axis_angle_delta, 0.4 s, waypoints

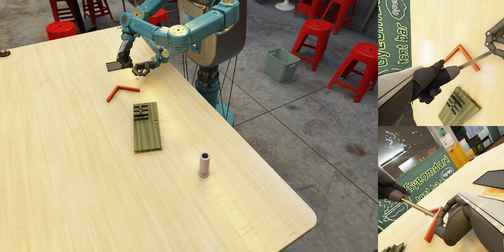R 494 30 51, 62 76 -20, 77 -64 -4, 0, tips 18 39 106, 20 52 107, 7 45 63. L 551 140 166, -18 63 -75, -90 21 39, 0, tips 67 -96 78, 21 -32 72, 5 -29 60. Base. Camera 839 1181 833, -36 -61 -71, -87 50 1

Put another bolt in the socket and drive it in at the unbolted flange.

right position: 0.1 0.1 0.2; thumb: 0.1 0.3 -0.1; index: 0.0 -0.3 -0.2; middle: 0.0 0.0 0.0
left position: 0.0 0.0 0.1; rotation: -0.99 -0.13 0.01 0.3; thumb: -0.2 0.0 0.2; index: 0.0 0.0 -0.7; middle: 0.0 -0.6 -0.3
base: 0.0 0.0 0.0
